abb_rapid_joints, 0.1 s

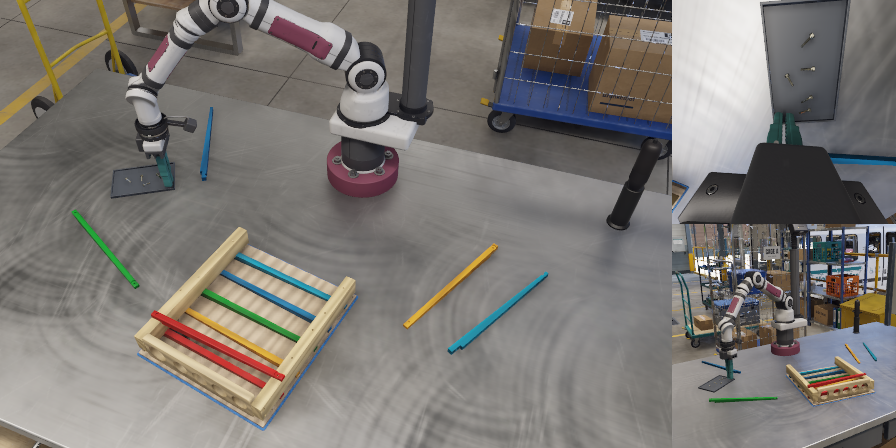R joints 65 51 88 -12 47 -10, 198 -415 780, 0 0 -100, -92 -39 0, 4. Camera 1027 354 1741, -63 -26 -73, -36 93 -2
MoveAbsJ [64.7,51.2,87.7,-11.7,47.2,-9.9], vmax, fine, tool0;
g_MoveTo 4.1;

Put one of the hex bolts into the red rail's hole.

MoveAbsJ [64.5,49.2,88.2,-12.3,49.4,-10.4], vmax, fine, tool0;
g_MoveTo 9.8;
